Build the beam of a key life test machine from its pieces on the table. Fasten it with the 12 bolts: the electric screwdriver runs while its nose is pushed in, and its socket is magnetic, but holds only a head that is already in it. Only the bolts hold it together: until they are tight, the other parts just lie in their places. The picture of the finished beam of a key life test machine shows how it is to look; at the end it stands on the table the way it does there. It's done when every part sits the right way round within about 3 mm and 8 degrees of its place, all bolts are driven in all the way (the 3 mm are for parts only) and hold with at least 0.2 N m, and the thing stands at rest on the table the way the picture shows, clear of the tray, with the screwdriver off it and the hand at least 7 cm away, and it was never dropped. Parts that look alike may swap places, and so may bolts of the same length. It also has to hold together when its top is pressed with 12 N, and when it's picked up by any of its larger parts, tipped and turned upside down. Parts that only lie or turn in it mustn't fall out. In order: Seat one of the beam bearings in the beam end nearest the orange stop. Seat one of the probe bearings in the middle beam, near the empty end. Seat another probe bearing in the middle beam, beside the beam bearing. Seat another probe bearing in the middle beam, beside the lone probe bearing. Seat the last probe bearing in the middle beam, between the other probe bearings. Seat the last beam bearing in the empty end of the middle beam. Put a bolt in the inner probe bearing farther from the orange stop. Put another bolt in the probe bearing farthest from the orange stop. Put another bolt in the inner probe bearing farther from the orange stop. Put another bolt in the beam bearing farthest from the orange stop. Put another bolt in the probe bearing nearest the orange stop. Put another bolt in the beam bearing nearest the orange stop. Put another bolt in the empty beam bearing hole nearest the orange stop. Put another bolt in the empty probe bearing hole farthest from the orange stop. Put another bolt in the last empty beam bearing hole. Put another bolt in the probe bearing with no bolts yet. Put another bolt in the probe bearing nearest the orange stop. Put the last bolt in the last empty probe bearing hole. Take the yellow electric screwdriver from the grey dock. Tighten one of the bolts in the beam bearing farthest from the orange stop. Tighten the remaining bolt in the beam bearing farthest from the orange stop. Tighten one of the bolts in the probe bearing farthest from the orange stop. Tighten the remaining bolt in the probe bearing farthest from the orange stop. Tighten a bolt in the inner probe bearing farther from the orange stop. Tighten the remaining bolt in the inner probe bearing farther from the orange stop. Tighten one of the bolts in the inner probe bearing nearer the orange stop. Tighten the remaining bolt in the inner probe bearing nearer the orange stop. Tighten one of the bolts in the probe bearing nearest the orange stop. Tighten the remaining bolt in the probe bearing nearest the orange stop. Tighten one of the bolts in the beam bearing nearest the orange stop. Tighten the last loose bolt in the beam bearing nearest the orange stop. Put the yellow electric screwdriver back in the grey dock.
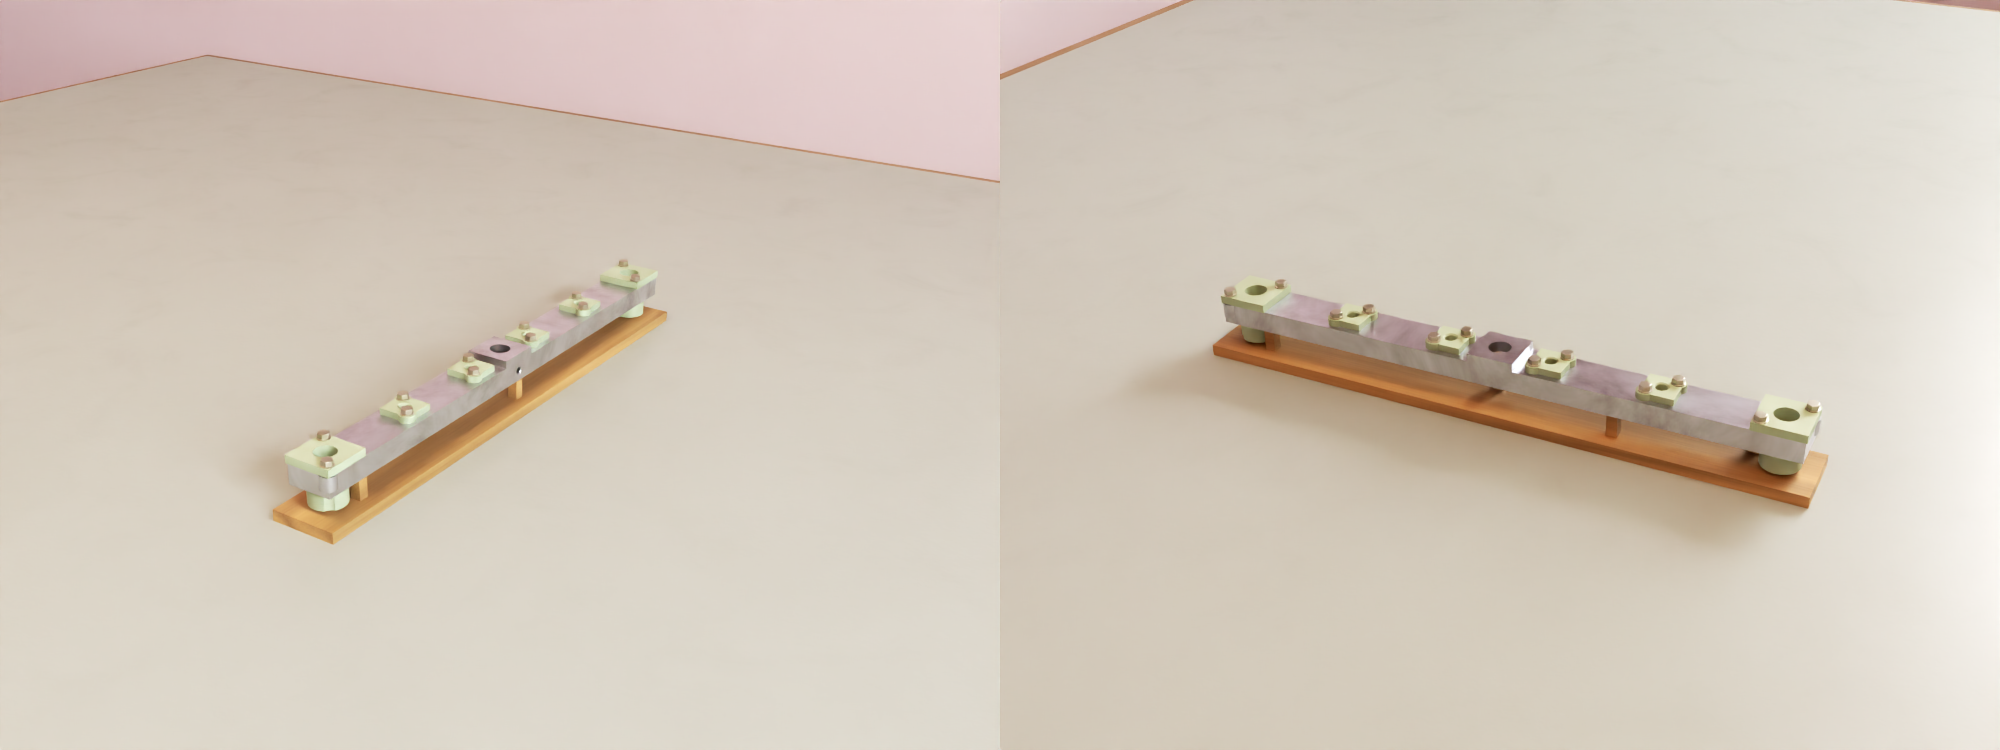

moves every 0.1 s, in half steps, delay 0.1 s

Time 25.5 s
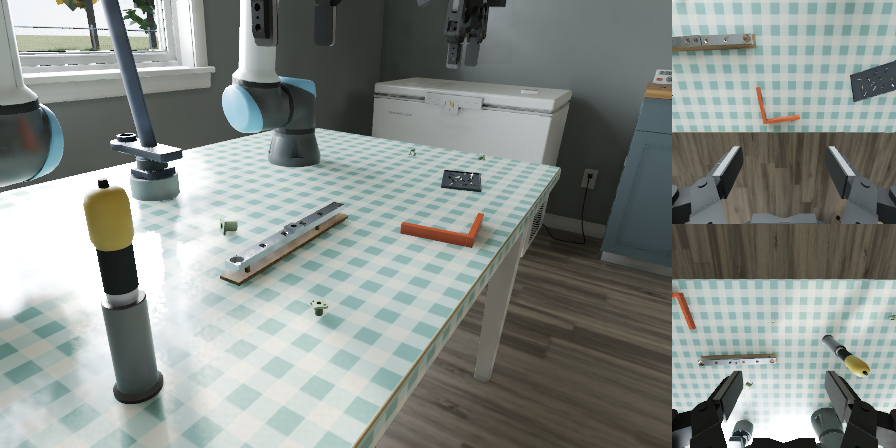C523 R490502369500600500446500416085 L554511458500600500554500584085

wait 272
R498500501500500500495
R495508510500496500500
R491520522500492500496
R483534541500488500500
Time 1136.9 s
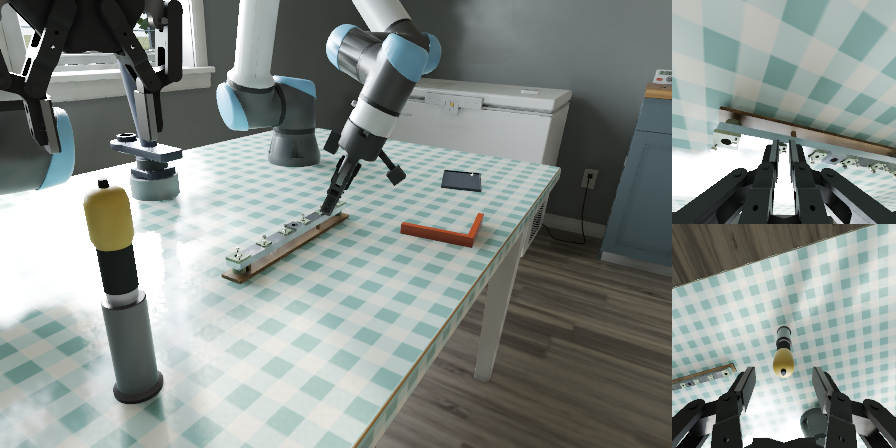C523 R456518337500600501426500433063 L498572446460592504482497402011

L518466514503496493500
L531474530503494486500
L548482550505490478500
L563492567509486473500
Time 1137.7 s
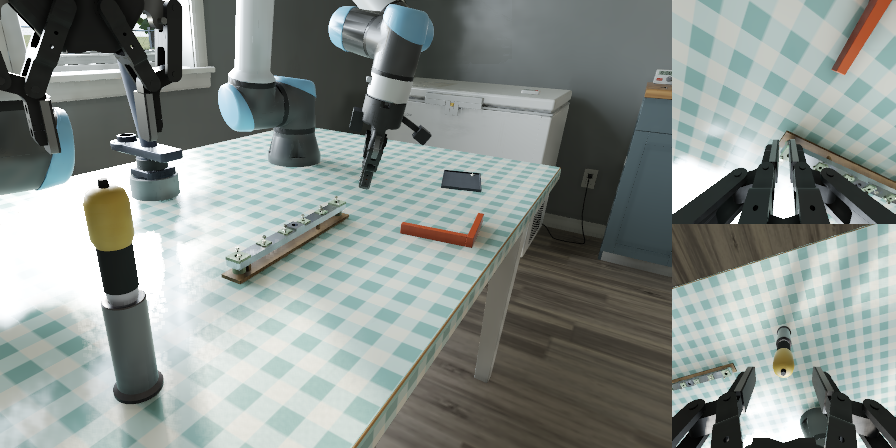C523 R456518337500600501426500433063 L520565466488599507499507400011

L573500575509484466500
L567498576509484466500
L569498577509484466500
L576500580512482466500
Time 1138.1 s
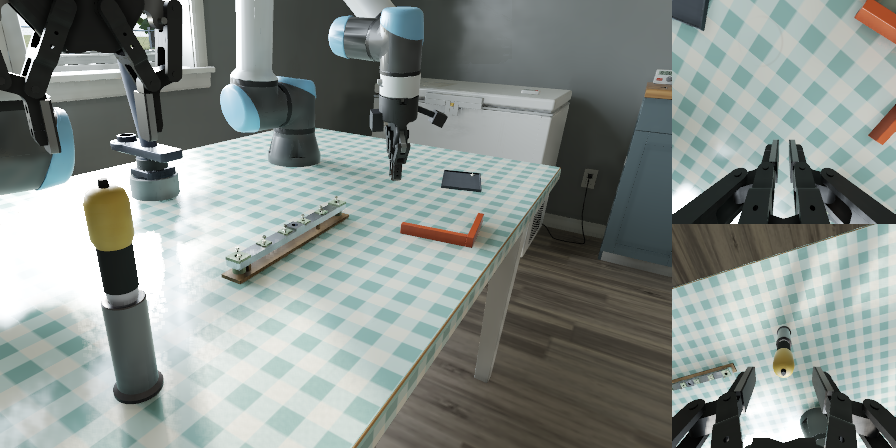C523 R456518337500600501426500433063 L534564481508599512512511401011

L577502574512482466500
L574504569509484466500
L575504574509484466500
L575502578511484465500
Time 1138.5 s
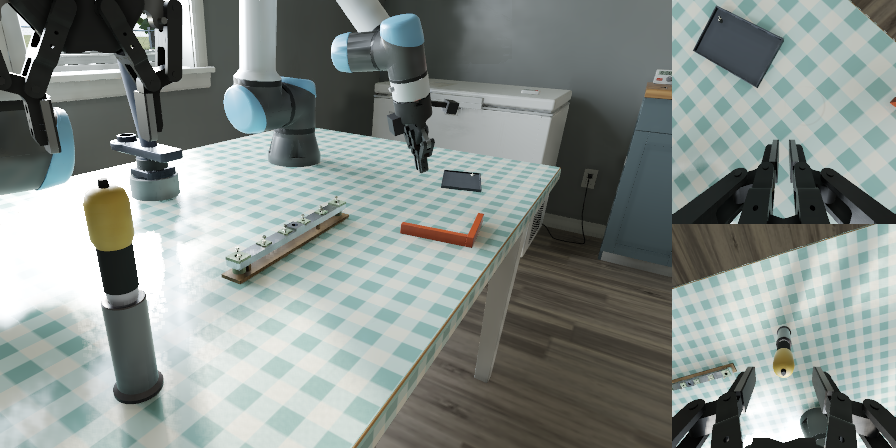C523 R456518337500600501426500433063 L552565499531592522530513405011

L573502579511482465500
L571502576510482468500
L573502575510482468500
L573504575511484465500
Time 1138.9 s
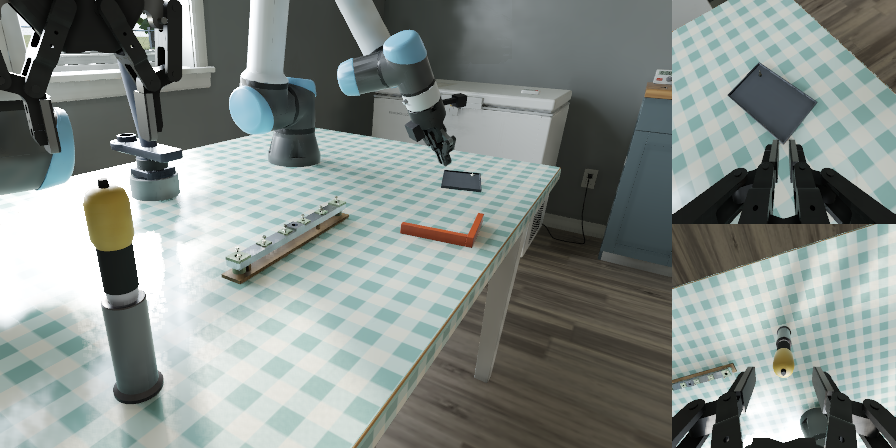C523 R456518337500600501426500433063 L567565514546583532543511410011

L573502575511484465500
L570502574509482466500
L565506566510484470500
L555514553510488475500
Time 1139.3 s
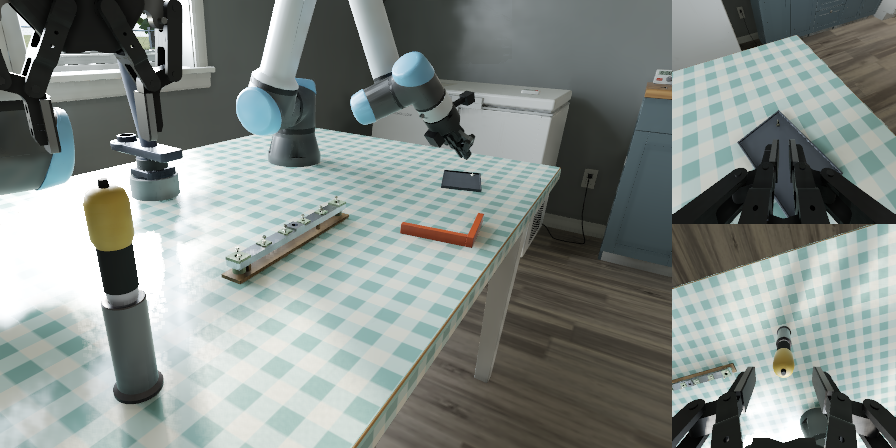C523 R456518337500600501426500433063 L583565531560567544556504417011

L533526534505492482500
L516538518504496491500
L507538507
L503534501
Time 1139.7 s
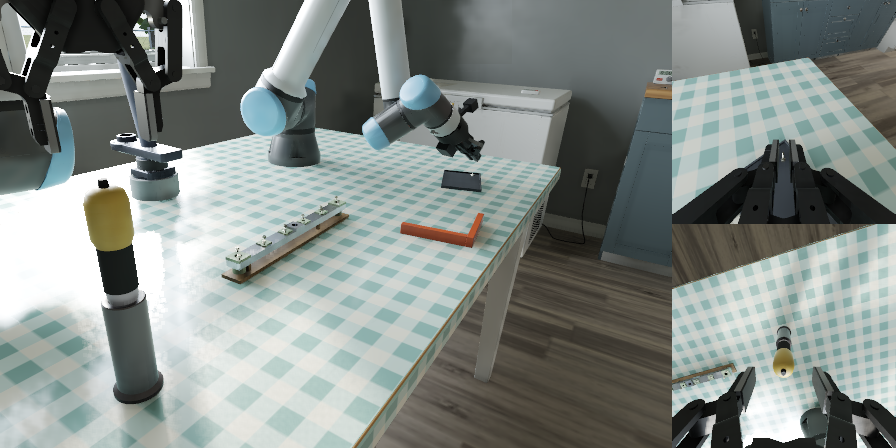C523 R456518337500600501426500433063 L591570539564558550562500422011

L500522500
L500510500
hold
L500500500
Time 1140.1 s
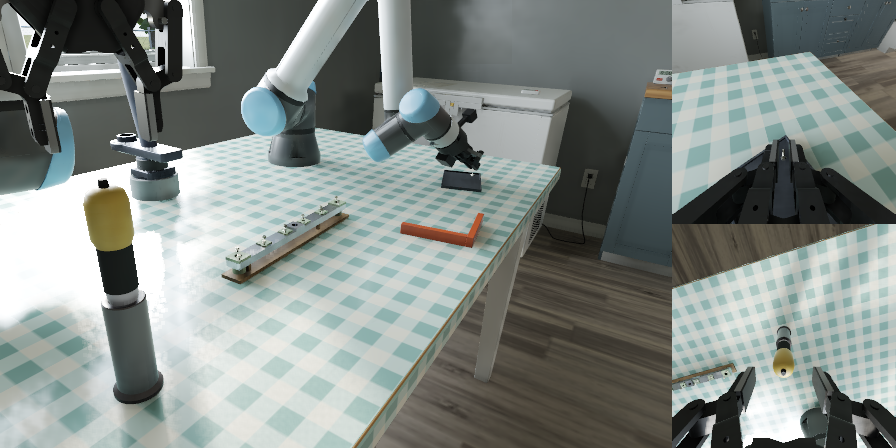C523 R456518337500600501426500433063 L591575539564557551562500422011

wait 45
L500502500
L500506500
L500510500
L500512500
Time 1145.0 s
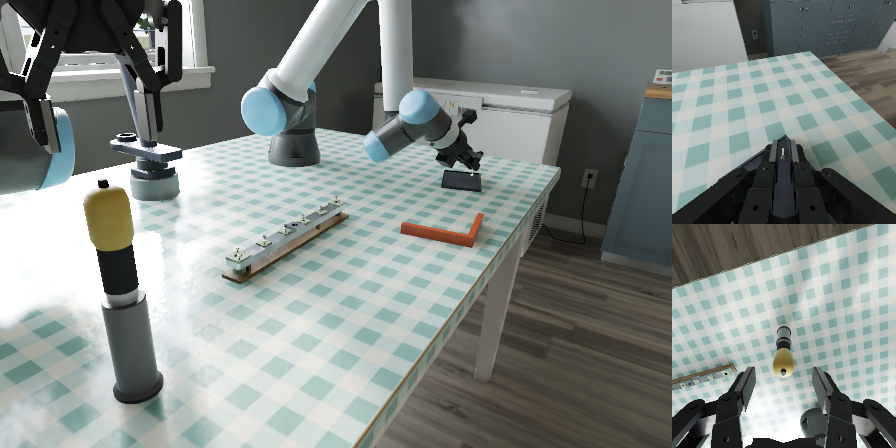C523 R456518337500600501426500433063 L591576539564557551562500421011

L500512500
L500510500
L501508502
L498506501
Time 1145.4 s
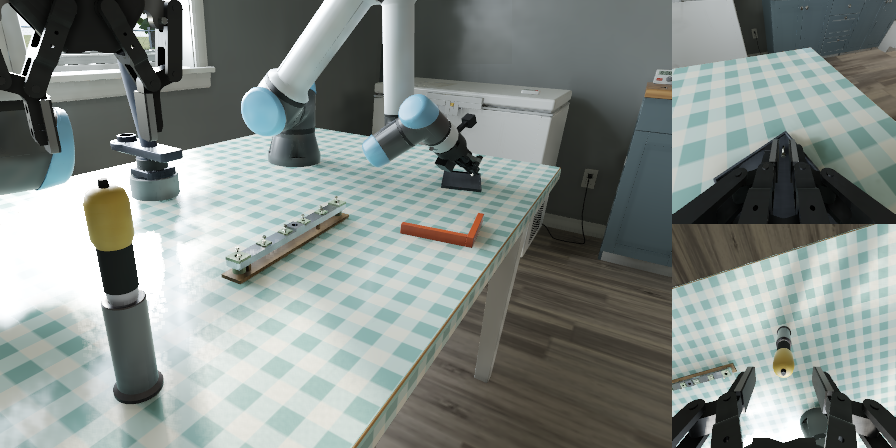C523 R456518337500600501426500433063 L591578539564557551562500422011

L498506501
L500506500
L500500500
hold
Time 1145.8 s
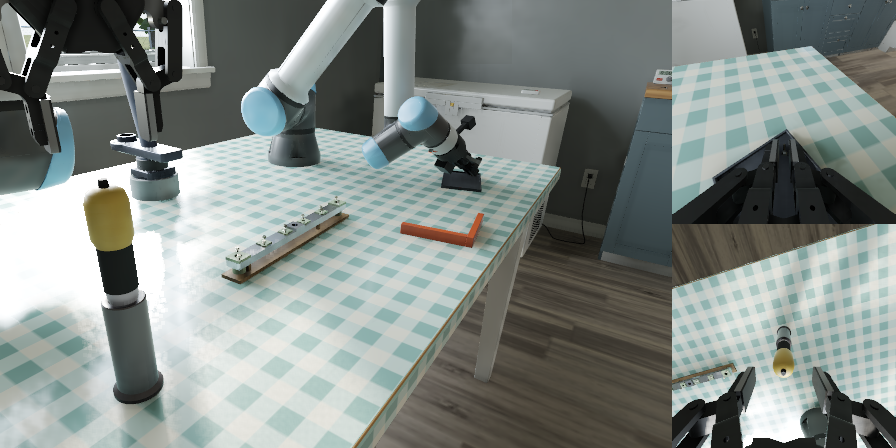C523 R456518337500600501426500433063 L591579539565557551562500422011

hold
hold
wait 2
L500500500500500500489
L501500502
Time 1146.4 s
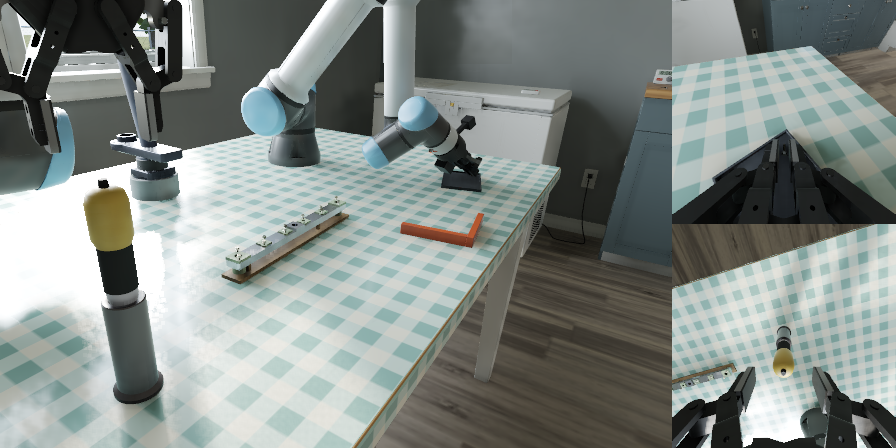C523 R456518337500600501426500433063 L591579539564557551562500422011

hold
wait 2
L499498498
L499494498
L500488500
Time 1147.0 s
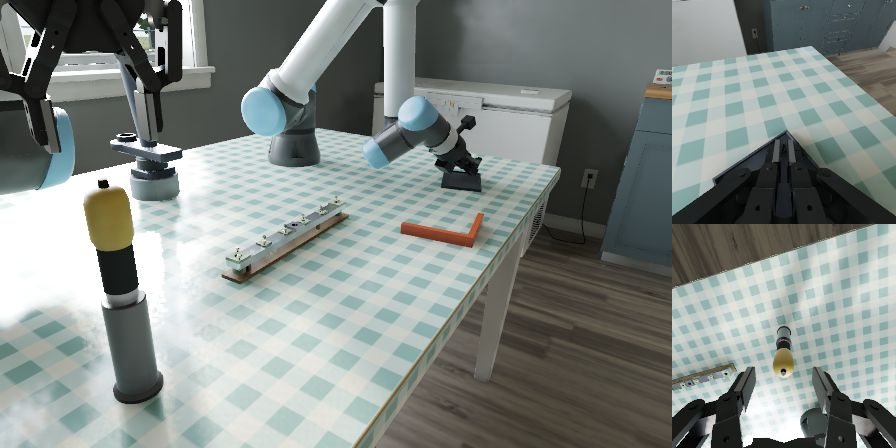C523 R456518337500600501426500433063 L591579540564557551562500421006

L500482500
L502484499
hold
hold
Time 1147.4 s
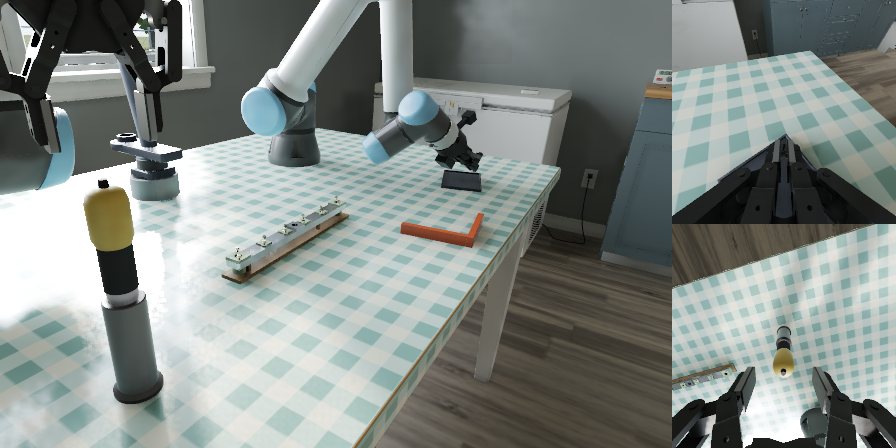C523 R456518337500600501426500433063 L591576539564557551562500421006

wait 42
L499496498
L496488498
L492476495
L490462488499502503500
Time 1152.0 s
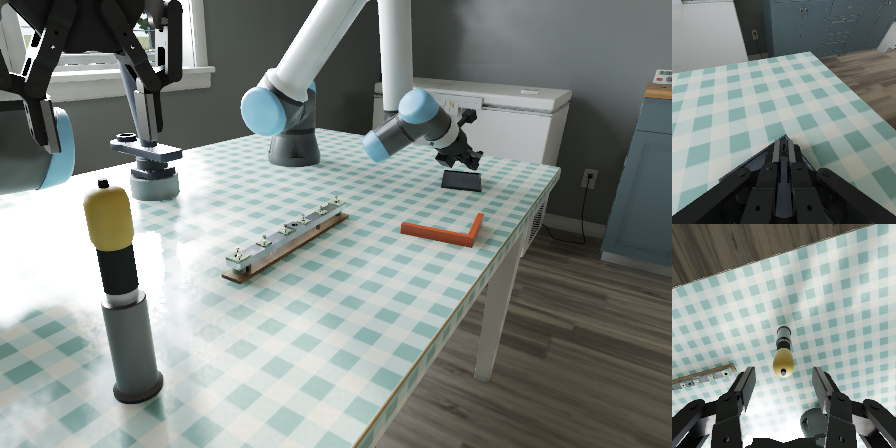C523 R456518337500600501426500433063 L591575539565557551562500421006

L480458475497504507500
L465468459495506515500
L446478444495510522500
L432488434494514528500
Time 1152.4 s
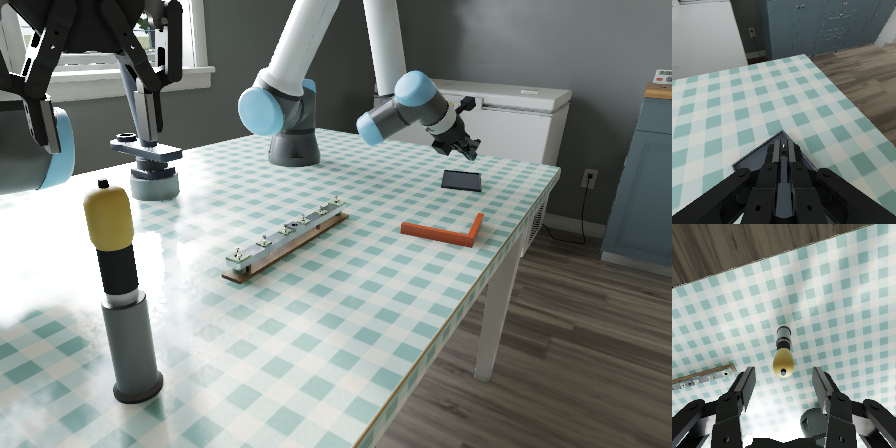C523 R456518337500600501426500433063 L586567534563561548560502420006

L428494427491514531500
L427496425491514531500
L427494425491516531500
L426494424490516532500
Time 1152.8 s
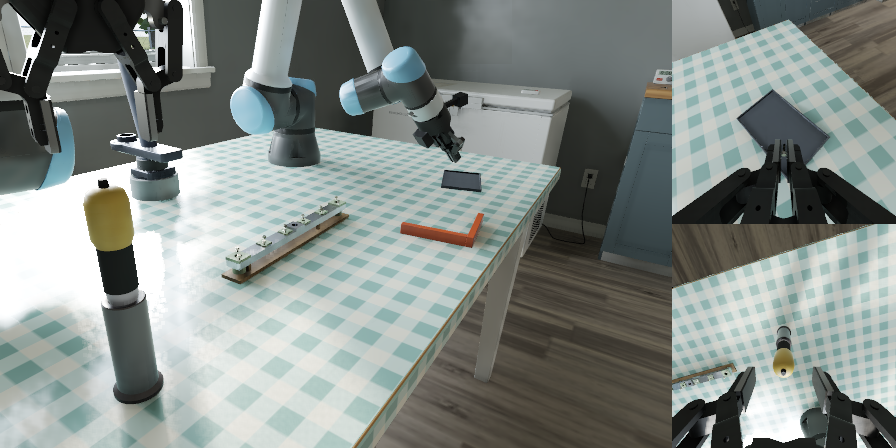C523 R456518337500600501426500433063 L568565516552576538548510413006

L428494423490514532500
L429496421491514531500
L428498420491516531500
L425502422491516531500
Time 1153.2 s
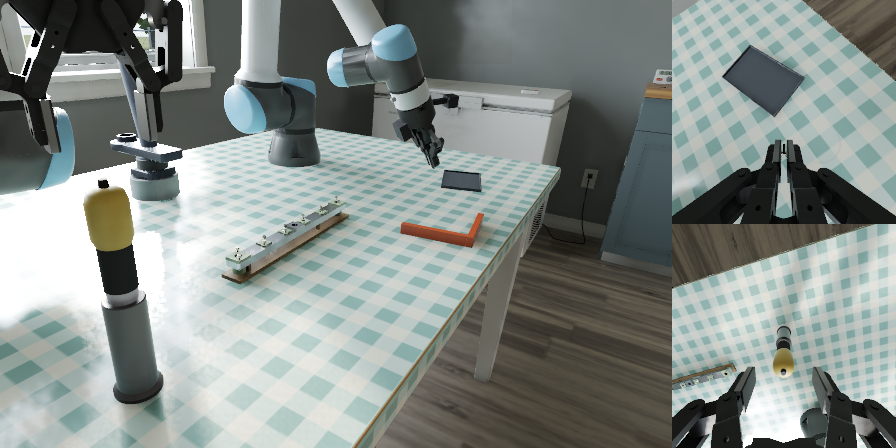C523 R456518337500600501426500433063 L554564501540587529537514408006

L423502423490514532500
L422500421491514534500
L427498421492516533500
L429496421491516531500
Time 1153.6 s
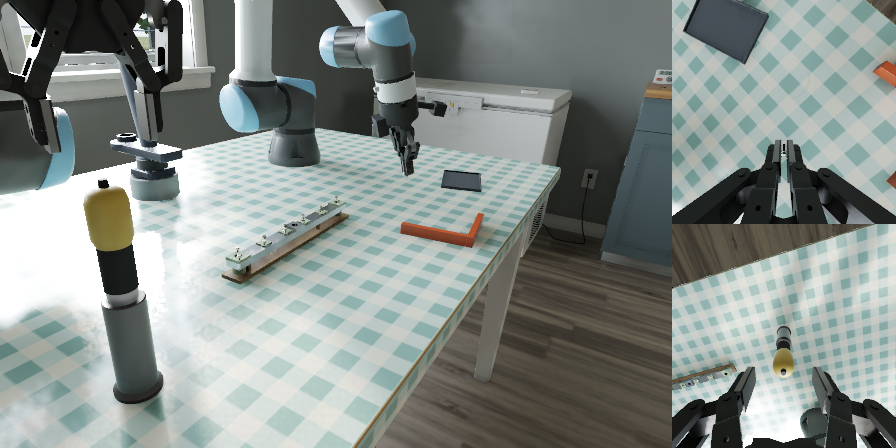C523 R456518337500600500426500433063 L535564482519596520520516403006

L432494422490514532500
L431494420490514532500
L432496422491516531500
L432498422491516531500
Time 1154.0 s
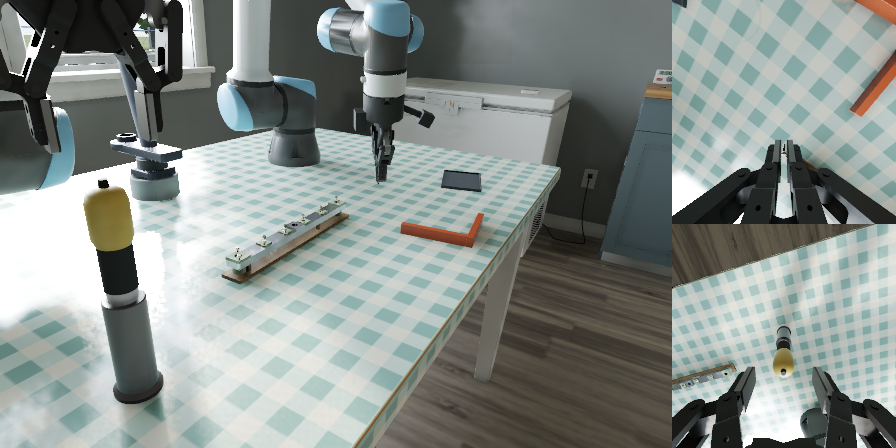C523 R456518337500600500426500433063 L521563467501599514507514401006

L432498422491514531500
L431496423491514531500
L431496423491516531500
L433498424491514531500
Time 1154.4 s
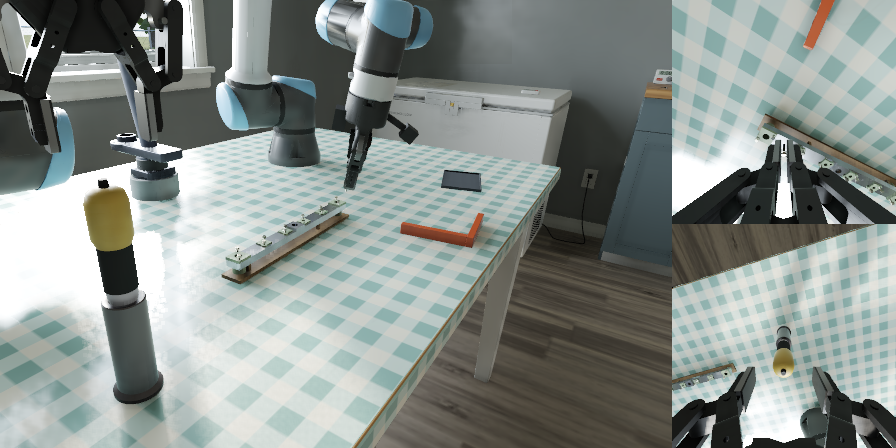C523 R456518337500600500426500433063 L506562451481598510493509401006

L440502431492512529500
L454510446493510523500
L470520464493506516500
L488530484
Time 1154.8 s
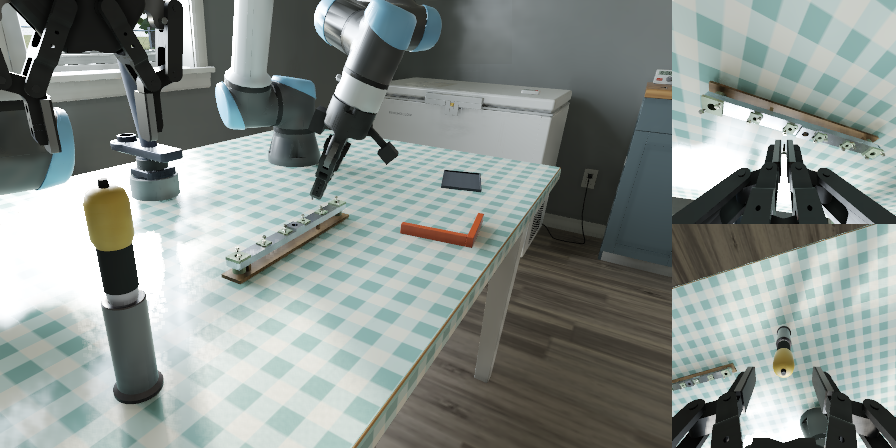C523 R456518337500600500426500433063 L492562436462592508481501402006

L500532496
L500528500
L498520501
L500510500
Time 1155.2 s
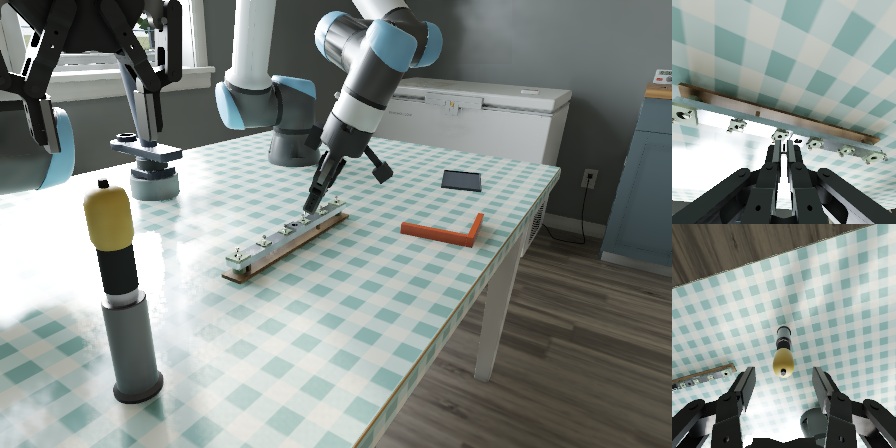C523 R456518337500600501426500433063 L491568435460591507481500402006

hold
hold
hold
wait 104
L501502497
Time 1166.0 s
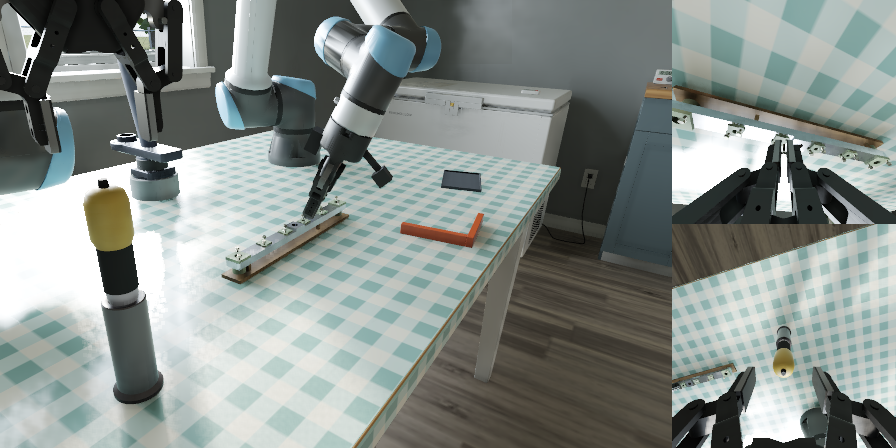C523 R456518337500600501426500433063 L491569435460592507481499402006

L501506497
L501508497
hold
L500504500
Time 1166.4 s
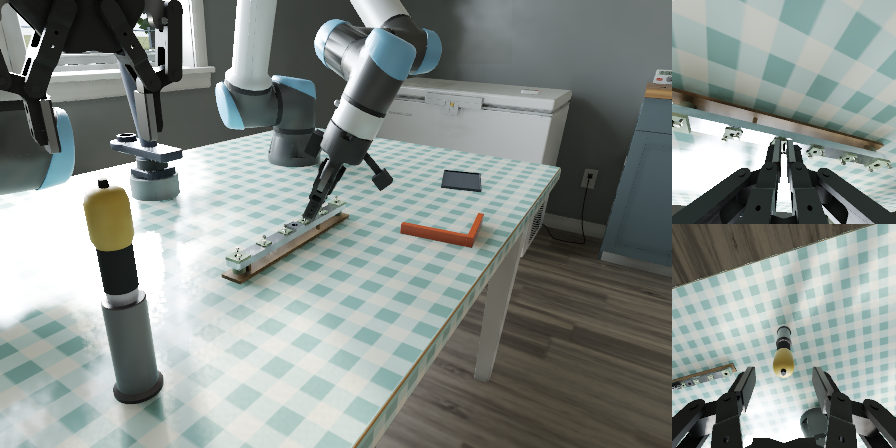C523 R456518337500600501426500433063 L491571434460592507481500402006

L501504502
L501504502
L500504500
L500506500
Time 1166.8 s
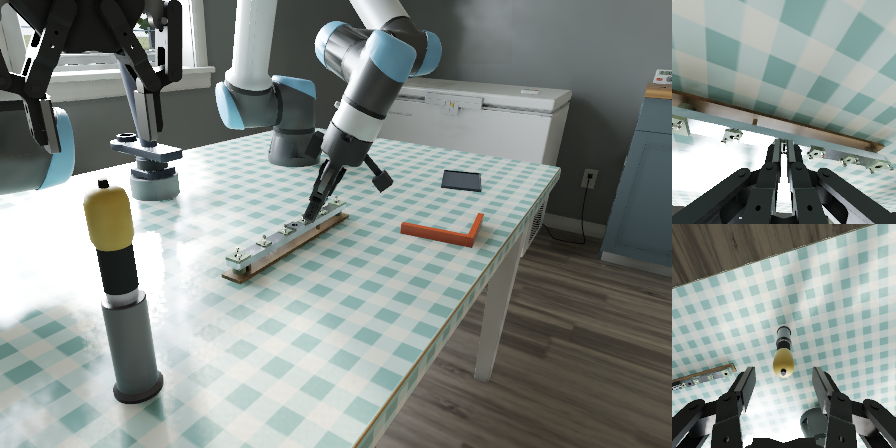C523 R456518337500600501426500433063 L491571434460591507481499402006

L500500500
hold
hold
hold
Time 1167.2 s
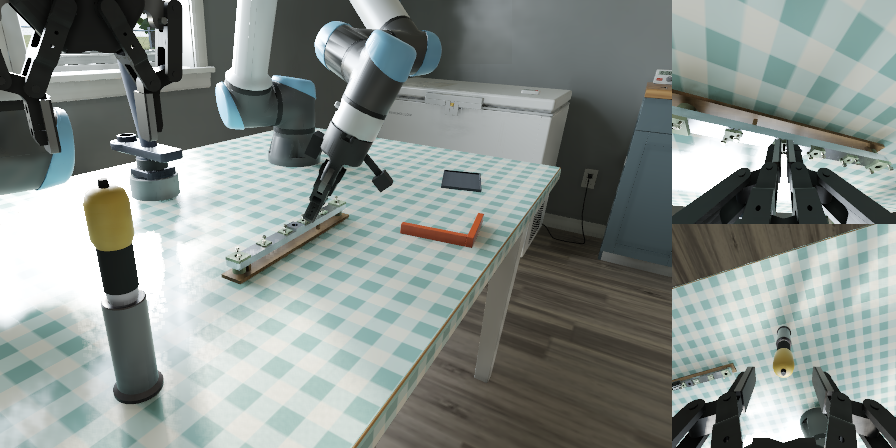C523 R456518337500600501426500433063 L491571434460592507481499402006

hold
hold
hold
hold
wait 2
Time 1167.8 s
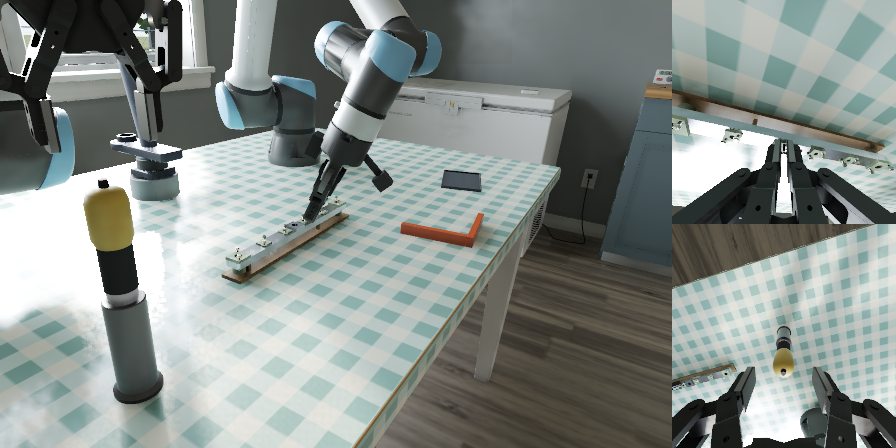C523 R456518337500600501426500433063 L491571434460592507481499402006

hold
hold
hold
hold
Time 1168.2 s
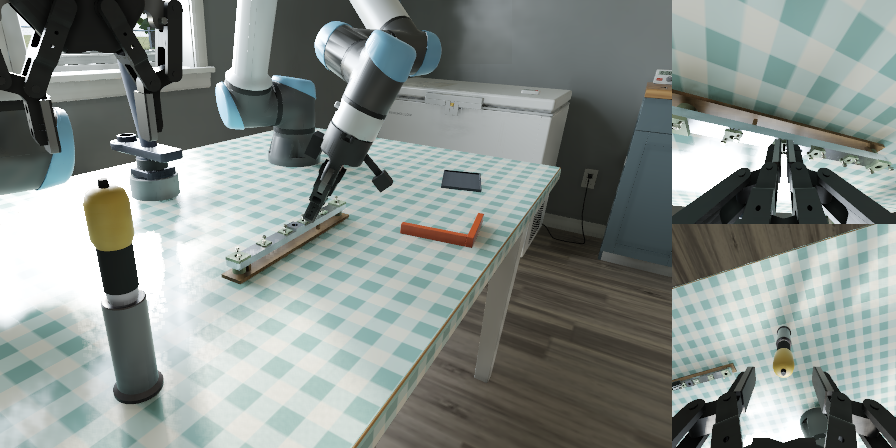C523 R456518337500600501426500433063 L491571434460592507481499402006

hold
hold
hold
hold
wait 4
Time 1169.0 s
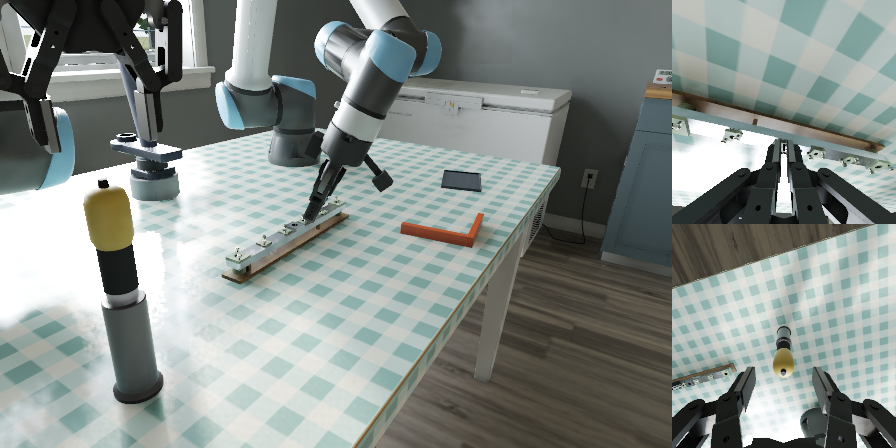C523 R456518337500600501426500433063 L491571434460592507481499402006

hold
hold
hold
hold
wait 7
